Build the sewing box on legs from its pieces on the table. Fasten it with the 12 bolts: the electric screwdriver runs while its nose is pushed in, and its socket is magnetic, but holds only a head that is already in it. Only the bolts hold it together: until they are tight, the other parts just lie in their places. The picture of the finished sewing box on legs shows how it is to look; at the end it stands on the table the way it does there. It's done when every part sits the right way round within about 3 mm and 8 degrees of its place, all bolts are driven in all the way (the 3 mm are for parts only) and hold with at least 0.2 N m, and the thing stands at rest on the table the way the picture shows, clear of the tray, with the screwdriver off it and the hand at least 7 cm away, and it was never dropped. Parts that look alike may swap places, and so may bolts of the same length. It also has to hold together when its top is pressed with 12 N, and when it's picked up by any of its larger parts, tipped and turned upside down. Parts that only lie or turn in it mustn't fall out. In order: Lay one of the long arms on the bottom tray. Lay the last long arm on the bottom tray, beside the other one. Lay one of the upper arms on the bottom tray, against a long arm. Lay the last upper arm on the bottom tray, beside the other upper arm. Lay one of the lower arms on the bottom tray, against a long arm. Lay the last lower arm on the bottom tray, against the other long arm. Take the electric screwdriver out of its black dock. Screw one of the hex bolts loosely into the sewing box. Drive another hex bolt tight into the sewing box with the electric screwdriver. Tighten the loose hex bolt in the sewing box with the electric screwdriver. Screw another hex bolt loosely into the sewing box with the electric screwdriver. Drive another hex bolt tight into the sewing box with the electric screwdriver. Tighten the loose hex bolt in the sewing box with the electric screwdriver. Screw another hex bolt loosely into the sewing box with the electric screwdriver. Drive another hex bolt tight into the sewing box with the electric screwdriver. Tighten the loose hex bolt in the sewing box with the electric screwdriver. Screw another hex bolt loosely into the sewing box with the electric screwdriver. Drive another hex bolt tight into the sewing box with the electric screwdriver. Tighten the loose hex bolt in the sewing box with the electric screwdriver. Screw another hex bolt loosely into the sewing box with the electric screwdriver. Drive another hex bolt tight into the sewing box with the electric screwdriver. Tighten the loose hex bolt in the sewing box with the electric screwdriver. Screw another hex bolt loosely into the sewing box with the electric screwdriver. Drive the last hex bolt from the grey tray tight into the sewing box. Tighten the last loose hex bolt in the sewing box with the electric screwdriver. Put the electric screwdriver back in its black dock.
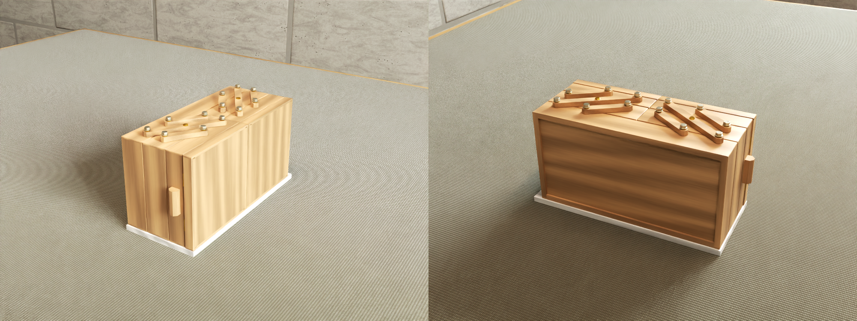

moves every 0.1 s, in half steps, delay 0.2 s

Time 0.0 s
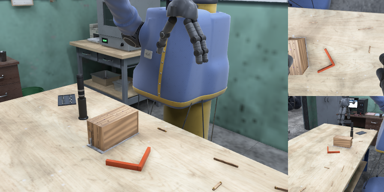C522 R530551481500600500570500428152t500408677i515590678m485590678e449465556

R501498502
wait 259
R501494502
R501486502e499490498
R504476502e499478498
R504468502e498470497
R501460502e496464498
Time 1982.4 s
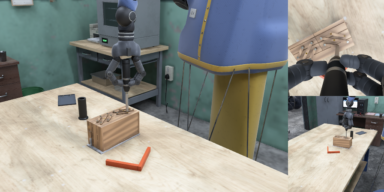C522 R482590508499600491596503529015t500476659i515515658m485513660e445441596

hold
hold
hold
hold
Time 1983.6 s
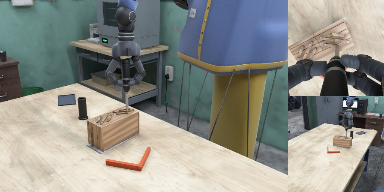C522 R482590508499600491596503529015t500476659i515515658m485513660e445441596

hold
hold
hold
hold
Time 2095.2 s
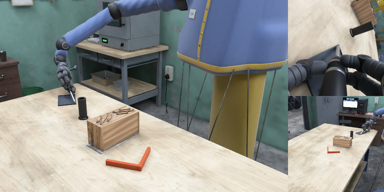C522 R393634620539545419475421444015t500476659i515515658m485513659e454539732

hold
Rm500489493
hold
R502494498m500488492
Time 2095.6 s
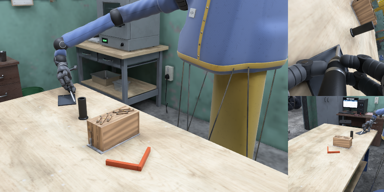C522 R393635621539545420475421444015t500476659i515515658m485513659e456544732

R500494500
R496488502
R494482504
R492478500502500502500
R490474494506498504500
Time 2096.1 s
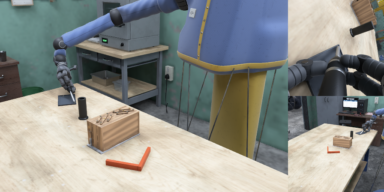C522 R392634621539545420475421444015t500476659i515515658m485513659e455544731

R492476492
R496486494504500502500m500488493
hold
R504496500
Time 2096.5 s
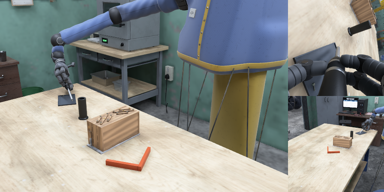C522 R390630620538548421477423441015t500476659i515515658m485513659e454542731

hold
R504496500500500500500
hold
Rm500489493
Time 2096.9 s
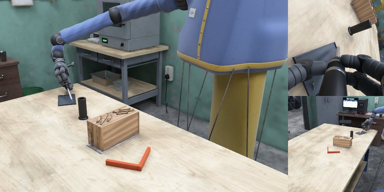C522 R390630621538548421476423441015t500476659i515515658m485513659e454542731

R502494498
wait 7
Rt500512493
hold
hold
hold
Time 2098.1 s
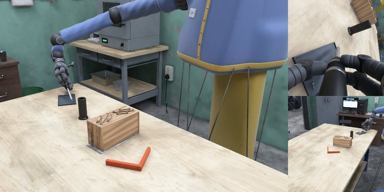C522 R390630621538548421476423441015t500476659i515515658m485513659e454542731

hold
Rm500489494
hold
hold
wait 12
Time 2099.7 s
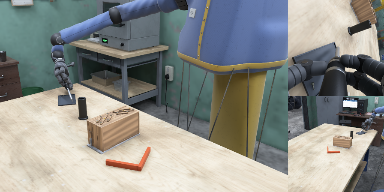C522 R390630621538548421476423441015t500476659i515515658m485513659e454542731

Rt500513493
hold
Rm500490494
hold
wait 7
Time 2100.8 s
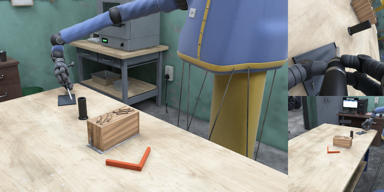C522 R390630621538548421476423441015t500476659i515515658m485513659e454542731

hold
Rm500490495
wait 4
Ri500492497
hold
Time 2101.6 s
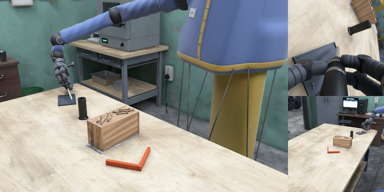C522 R390630621538548421476423441015t500476659i515515658m485513659e454542731

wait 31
Rm500491495
hold
hold
hold
hold
hold
hold
Rm500491496
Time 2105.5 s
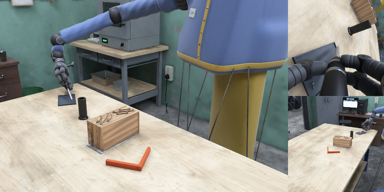C522 R390630621538548421476423441015t500476659i515515658m485513659e454542731

hold
Ri500492496
hold
hold
hold
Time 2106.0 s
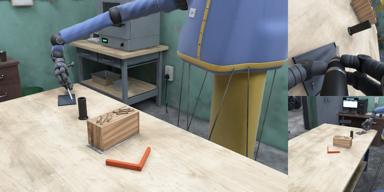C522 R390630621538548421476423441015t500476659i515515658m485513660e454542731

hold
hold
hold
hold
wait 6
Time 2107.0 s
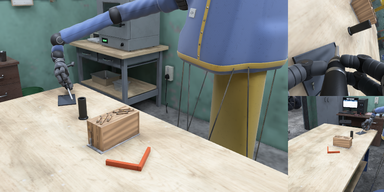C522 R390630621538548421476423441015t500476659i515515658m485513660e454542731

hold
hold
hold
hold
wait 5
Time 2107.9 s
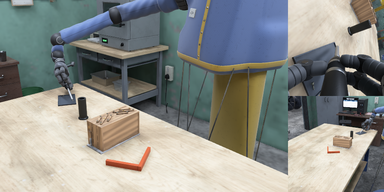C522 R390630621538548421476423441015t500476659i515515658m485513660e454542731

hold
hold
hold
hold
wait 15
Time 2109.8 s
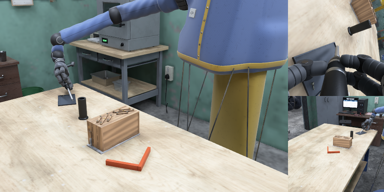C522 R390630621538548421476423441015t500476659i515515658m485513660e454542731

hold
hold
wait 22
R504492500
R504472498500496508500
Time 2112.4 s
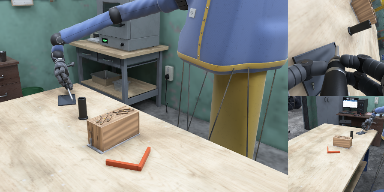C522 R390630621538548421476423441015t500476659i515515658m485513660e454542731

R504446496502492518500
R504422494502488526500
R506406492502486532500
R510404490503484534500
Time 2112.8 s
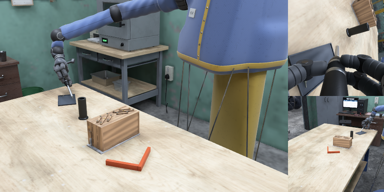C522 R390618620536554424492420440015t500476659i515515658m485513660e455536734

R512406490504482532500
R514414482504482532500
R520422476504480530500
R528434468504480530500
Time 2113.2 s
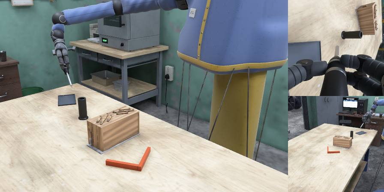C522 R392602618531563429516423438015t500476659i515515658m485513660e458527740

R535442463504480530500e498474502
R545450457504478528500
R549458451504476528500
R555470443504476528500
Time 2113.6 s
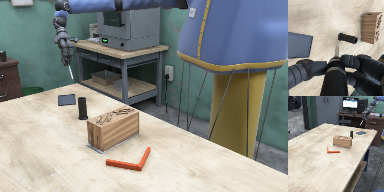C522 R399590610526572435542431441015t500476659i515515658m485513660e458521740

R559474439504476526500
R563478435504476526500
R565482433506474526500e472494472
R567484431506474526500
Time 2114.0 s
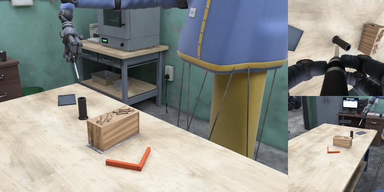C522 R411585597522578442565444449015t500476659i515515658m485513660e454521737

R565484431506474524500
R565486431508472522500
R567488429508472522500
R567488429508472522500
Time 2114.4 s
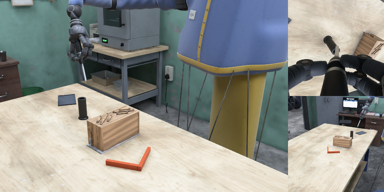C522 R425583582517585450584460462015t500476659i515515658m485513660e446520726

R567486433508472522500e453488425
R567486433508470520500
R567488431508470520500
R567490431510470518500
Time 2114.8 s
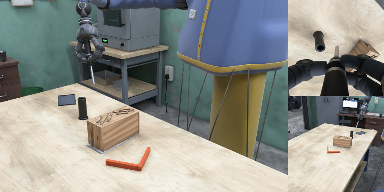C522 R440581566512590459596479482015t500476659i515515658m485513660e435517709

R567486429510470518500e452476387
R567488427510470518500
R567490429512470516500e462468373
R563490431512470514500e470436378
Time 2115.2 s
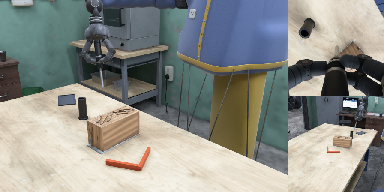C522 R454580551508594468600493504015t500476659i515515659m485513660e424513684

R561492433510470514500e482400384
R561490433510470514500e492378382
R565494435512470512500e506374376
R563492433512470510500e520368370
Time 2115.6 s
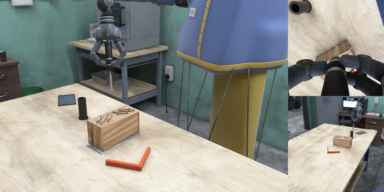C522 R467579536504597478596502526015t500476659i515515659m485514660e419493655

R561492433512468510500e526394368
R561496437512468510500e532418372
R557504441512470508500e540430379
R543506455510476506500
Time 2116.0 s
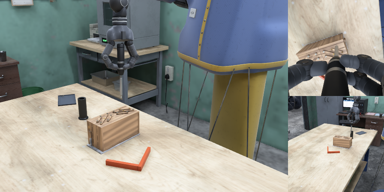C522 R480580522500599488587506549015t500476659i515515659m485514660e425469625

R526514474508482504500
R512514490504488502500
R504504496
hold
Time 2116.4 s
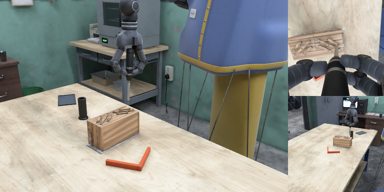C522 R485582517498600493581506559015t500476659i515515659m485514660e430464609

hold
hold
hold
hold
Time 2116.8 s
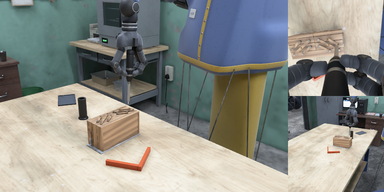C522 R485583517498600492580506559015t500476659i515515659m485514660e430464609

hold
hold
hold
hold
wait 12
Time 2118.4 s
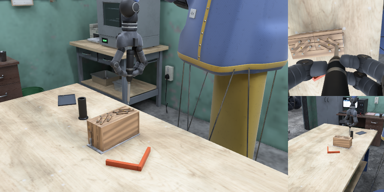C522 R485583517498600492581506559015t500476659i515515659m485514660e429464609

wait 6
Rm500490495
hold
hold
hold
hold
hold
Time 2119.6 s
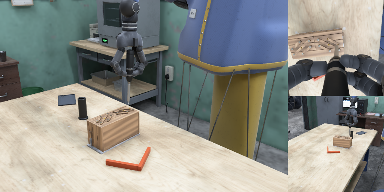C522 R485583517498600492581506559015t500476659i515515659m485514660e429464609

hold
hold
hold
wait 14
Rt500512494
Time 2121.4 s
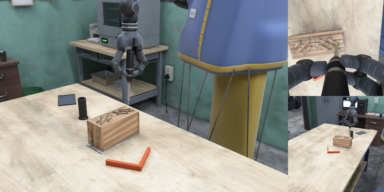C522 R485583517498600492581506559015t500476659i515515659m485514660e429464609

hold
hold
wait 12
Ri500491495
hold
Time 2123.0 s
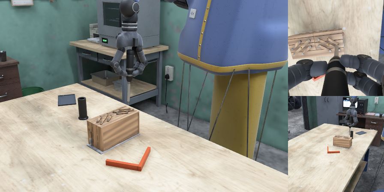C522 R485583517498600492581506559015t500476659i515515659m485514660e429464609

hold
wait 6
Rm500490494
hold
hold
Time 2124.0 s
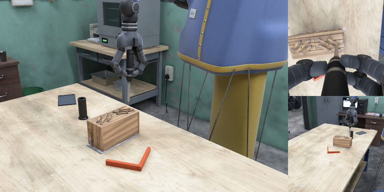C522 R485583517498600492581506559015t500476659i515515659m485514660e429464609

hold
hold
hold
hold
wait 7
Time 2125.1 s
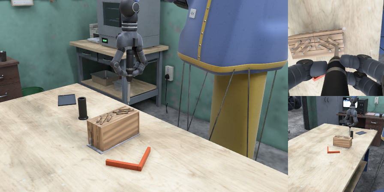C522 R485583517498600492581506559015t500476659i515515659m485513660e429464609

hold
hold
hold
hold
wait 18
